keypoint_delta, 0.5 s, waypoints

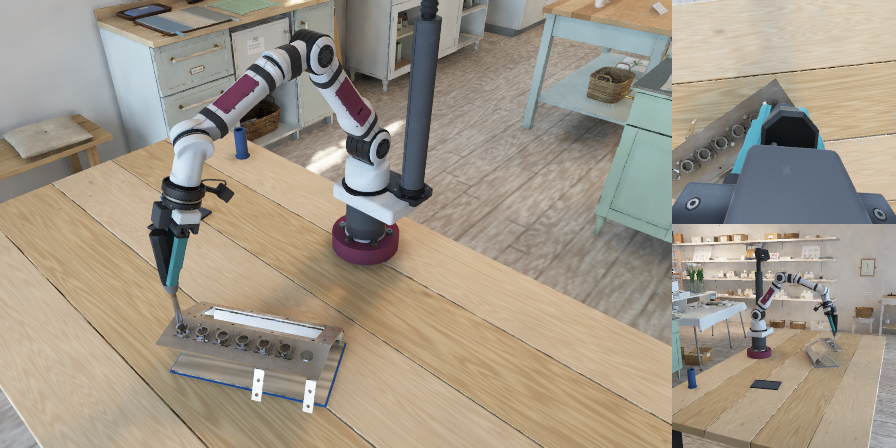R -294 615 698, -28 94 -21, -59 1 81, 28. Camera 850, 0 59 81, 100 0 0

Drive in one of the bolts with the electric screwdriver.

R501506501483499521515499476
